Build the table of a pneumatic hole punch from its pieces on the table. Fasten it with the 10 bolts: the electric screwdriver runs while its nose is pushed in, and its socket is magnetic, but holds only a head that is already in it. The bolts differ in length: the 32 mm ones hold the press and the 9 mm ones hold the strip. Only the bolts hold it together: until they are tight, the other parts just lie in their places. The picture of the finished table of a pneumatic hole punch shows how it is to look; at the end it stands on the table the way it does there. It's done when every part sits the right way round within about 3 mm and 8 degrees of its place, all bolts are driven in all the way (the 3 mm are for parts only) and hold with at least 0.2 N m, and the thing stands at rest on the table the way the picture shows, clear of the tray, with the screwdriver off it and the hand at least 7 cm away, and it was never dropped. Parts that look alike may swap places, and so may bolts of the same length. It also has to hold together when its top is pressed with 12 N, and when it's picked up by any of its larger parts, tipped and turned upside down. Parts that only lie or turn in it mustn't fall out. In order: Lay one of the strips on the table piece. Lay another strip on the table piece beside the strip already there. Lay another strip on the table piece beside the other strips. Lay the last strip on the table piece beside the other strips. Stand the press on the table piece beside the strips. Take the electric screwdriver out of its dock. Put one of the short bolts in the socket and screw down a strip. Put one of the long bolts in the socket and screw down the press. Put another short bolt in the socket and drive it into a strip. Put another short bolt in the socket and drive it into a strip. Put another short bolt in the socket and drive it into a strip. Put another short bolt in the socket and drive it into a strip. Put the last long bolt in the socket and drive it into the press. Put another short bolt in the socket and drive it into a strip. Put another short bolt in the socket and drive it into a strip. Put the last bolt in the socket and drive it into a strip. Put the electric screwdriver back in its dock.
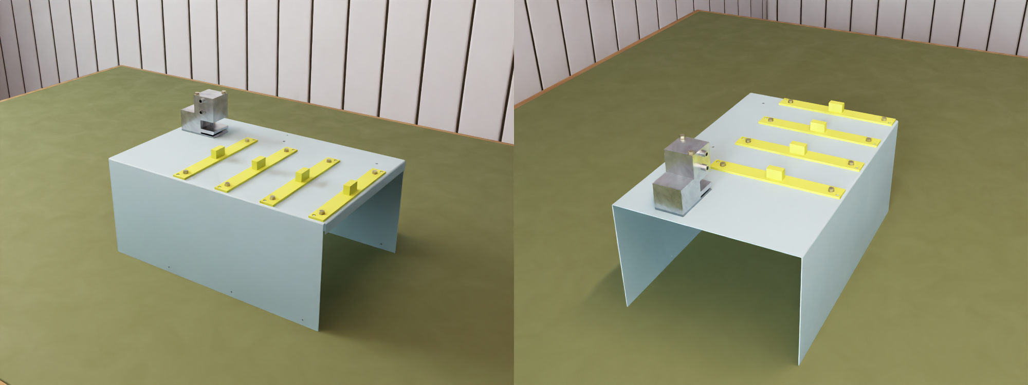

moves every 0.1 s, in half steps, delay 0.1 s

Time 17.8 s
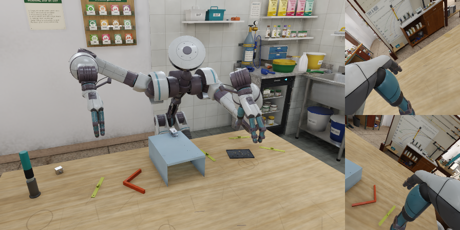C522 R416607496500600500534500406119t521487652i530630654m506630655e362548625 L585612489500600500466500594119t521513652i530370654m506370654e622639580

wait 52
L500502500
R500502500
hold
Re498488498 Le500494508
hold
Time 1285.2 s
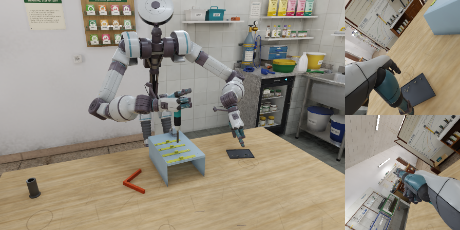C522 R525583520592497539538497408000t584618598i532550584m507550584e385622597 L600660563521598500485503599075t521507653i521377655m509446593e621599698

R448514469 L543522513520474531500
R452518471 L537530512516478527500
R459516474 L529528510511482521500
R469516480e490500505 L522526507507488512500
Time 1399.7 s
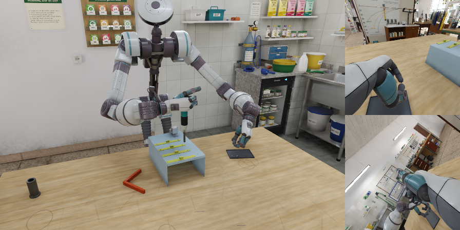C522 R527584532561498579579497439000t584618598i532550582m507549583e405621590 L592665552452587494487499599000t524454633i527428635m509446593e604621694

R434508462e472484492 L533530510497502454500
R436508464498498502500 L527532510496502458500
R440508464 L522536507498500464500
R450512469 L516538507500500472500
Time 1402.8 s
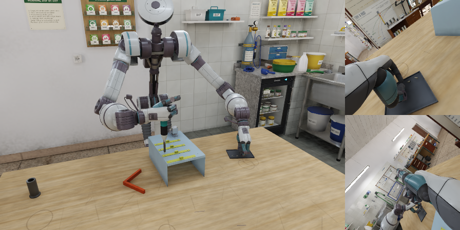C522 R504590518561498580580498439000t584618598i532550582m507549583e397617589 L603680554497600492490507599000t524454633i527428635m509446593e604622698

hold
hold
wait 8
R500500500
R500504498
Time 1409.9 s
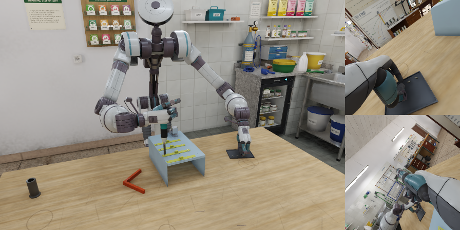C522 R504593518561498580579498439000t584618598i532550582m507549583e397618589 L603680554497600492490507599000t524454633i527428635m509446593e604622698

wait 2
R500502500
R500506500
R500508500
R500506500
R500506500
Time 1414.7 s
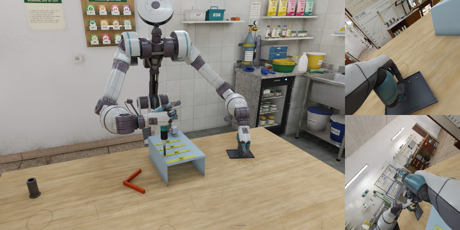C522 R504596518561501580580498439000t584618598i532549582m507549583e397618589 L603680554497600492490507599000t524454633i527428635m509446593e604622698

hold
hold
hold
Ri500502493
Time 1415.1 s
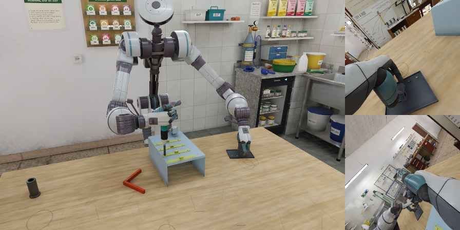C522 R504596518561501580580498439000t584618598i532549582m507549583e411625594 L604680554497600492490507599000t524454633i527428635m509446593e604622698

hold
hold
hold
hold
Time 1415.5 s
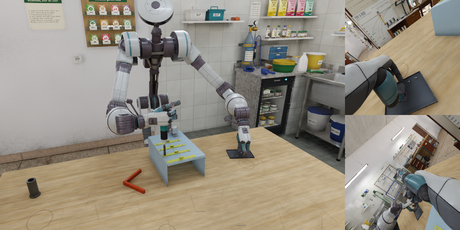C522 R504596518561501579579498439000t584618598i532549582m507549583e411625594 L603680554497600492490507599000t524454633i527428635m509446593e604622698

hold
hold
hold
hold
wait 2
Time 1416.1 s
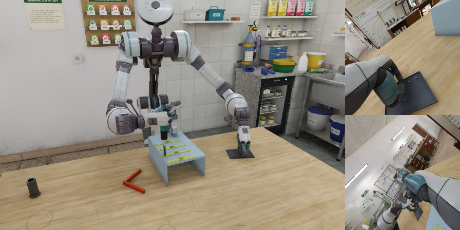C522 R504596518561501579579498439000t584618598i532549582m507549583e411625594 L603680554497600492490507599000t524454633i527428635m509446593e604622698

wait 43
L498500498
R500506498 L496500498
R500502498 L488502495
R500496500 L478502495500498500500
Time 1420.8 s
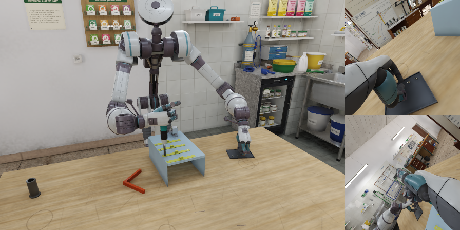C522 R504596518561501579579498439000t584618598i532549582m507549583e411625594 L603680554497600492490507599000t524454633i527428635m509446593e604622698

R500486500 L472504492
R500476500 L476508493500498500500
R500468500 L484510495
R502464502 L492510500
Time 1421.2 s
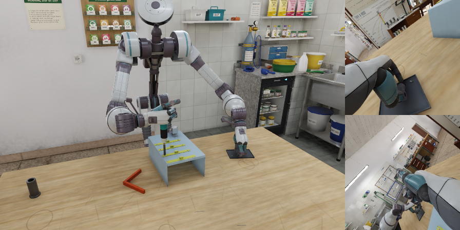C522 R503593518561499579579498439000t584618598i532549581m507549583e411625594 L598681553497600492489507599000t524454633i527428635m509446593e602624697

R502478502 L500510504500508500500
R500490502 L500508504500520500500
L504504504500534500500
L502504506500546500500
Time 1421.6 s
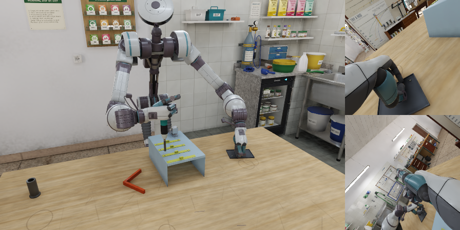C522 R504589518561498580580498439000t584618598i532549581m507549583e411624593 L597682553497600493498507600000t524454633i527428635m509446593e602623697

R500500500 L506502508500554500500
L506500506500558502500
L508498504502558502500
L506500504502558502500
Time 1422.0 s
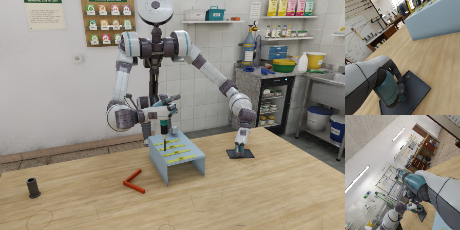C522 R504589518561498580580498439000t584618598i532549581m507549583e411624593 L598682554495600494534507594000t524454633i527428635m509446593e608616693

L504500502502558502500
L504502502502560502500
L504500500502560502500
L504500500502560502500
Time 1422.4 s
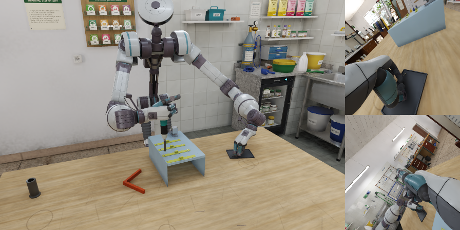C522 R504589518561498580580498439000t584618598i532549581m507549583e411624593 L599682555493600497568507573000t524454633i527428635m509446593e608613683

L506498500502558500500
L504498500502558500500
L504500500502558500500
L504502500502560500500
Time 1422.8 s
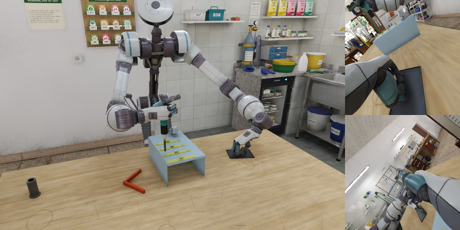C522 R504589518561498580580498439000t584618598i532549581m507549583e411624593 L600682555492600499591508540000t524454633i527428635m509446593e605609669

L504500498502560498500
L504500496502560498500
L504498496504554498500
L502496498504546498500
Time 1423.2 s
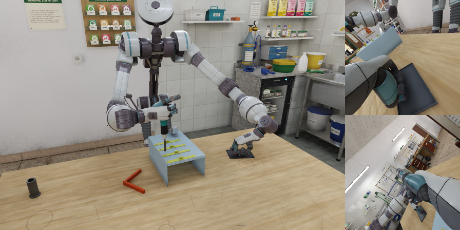C522 R504589518561498580580498439000t584618598i532549581m507549583e411624593 L601683555492600502600508500000t524454633i527428635m509446593e599603652

L500492498502534498500
L500488496502518498500
L501486488
L499488476502502500500
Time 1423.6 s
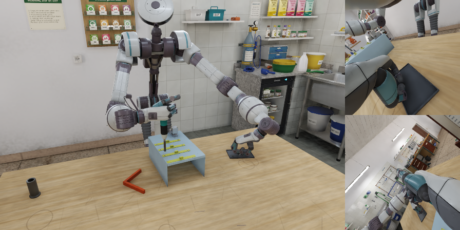C522 R503589518561498580580498439000t584618598i532549581m507549583e411624593 L601681554494600504598507481000t524454633i527428635m509446593e594598641

L496494472
L493498478
L497502490
L500500496500500498500
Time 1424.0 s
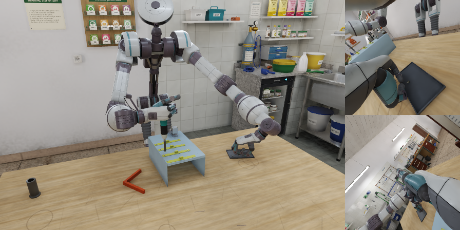C522 R503589518561498580580498439000t584618598i532549581m507549583e411624593 L601680549493600505598508480000t524454633i527428635m509446593e589594632

L502498500
hold
hold
hold
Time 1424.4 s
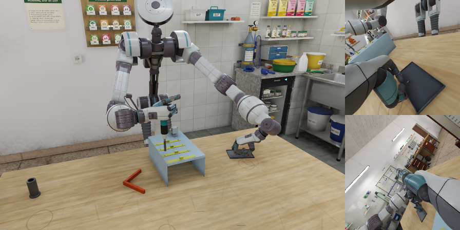C522 R504589518561498580580498439000t584618598i532549581m507549583e411624593 L601680549494600505598507480000t524454633i527428635m509446593e588593631

hold
hold
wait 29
L500500500500498500500
L500500500500494500500
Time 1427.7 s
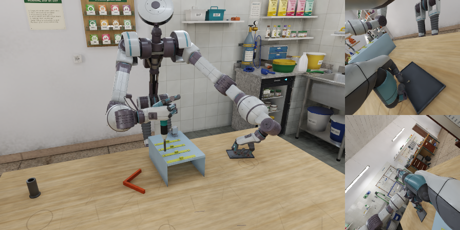C522 R504589518561498580580498439000t584618598i532549581m507549583e411624593 L601680549494600505598507480000t524454633i527428635m509446593e588593631

L500500502500488500500
L500500504500478500500
L502498506500468500500e542526563
L502498508500458500500
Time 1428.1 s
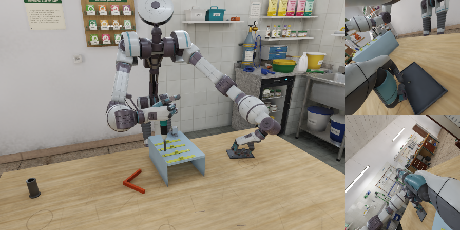C522 R503589518561498580579498439000t584618598i532549581m507549583e411624593 L601680549494600505599507491000t524454633i527428635m509446593e591596636

L502496508500448500500
L499498510498442500500
L501496510498442500500
L499496512498442502500
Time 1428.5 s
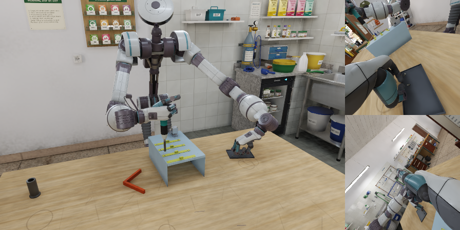C522 R504589518561498579579498439000t584618598i532549581m507549583e411624593 L601679550494600503596505527000t524454633i527428635m509446593e600603652

L499496510498440502500
L499498510498440500500e530522596
L499496510498440500500
L499496510498440500500
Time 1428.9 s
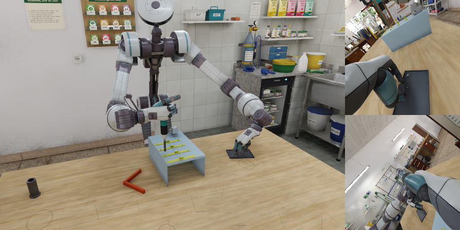C522 R504589518561498579579498439000t584618598i532549581m507549583e411624593 L601678552494600501578505563000t524454633i527428635m509446593e606609671

L497498510498440500500
L497498510498440500500
L497496510498440500500
L499498510498440500500
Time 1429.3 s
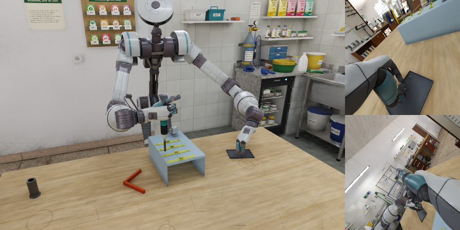C522 R504589518561498580579498439000t584618598i532549581m507549583e411624593 L601678554494600498541504591000t524454633i527428635m509446593e611611689

L498498508498442500500
L500500508498442498500
L498500508498442498500
L496502508498440498500
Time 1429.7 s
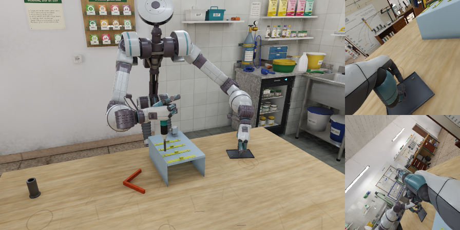C522 R504589518561498580579498439000t584618598i532549581m507549583e411624593 L601677555495600496507504600000t524454633i527428635m509446593e611613695

L496502506500440498500
L498504508500440498500
L498504508500440496500
L500504508500440496500
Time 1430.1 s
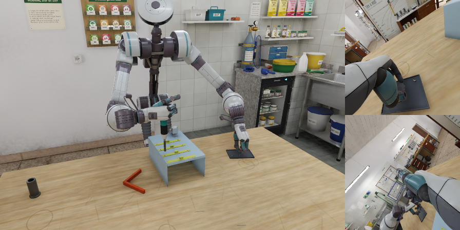C522 R503589518561498580579498439000t584618598i532549581m507549583e411624593 L600678557497600494466504594000t524454633i527428635m509446593e604621699

L498502506500440496500
L500502506502440496500e443544475
L498506508502440496500
L500504506502440496500
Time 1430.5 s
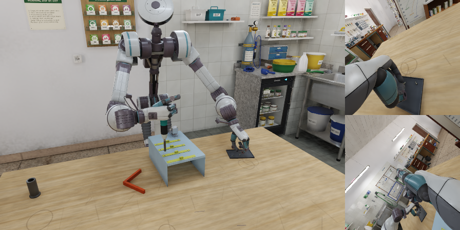C522 R504589518561498580580498439000t584618598i532549581m507549583e411624593 L600678558500600494431504573000t524454633i527428635m509446593e593631697

L498504506502440496500
L498504506504440496500e443526449
L498504506504442496500
L498502506502446496500
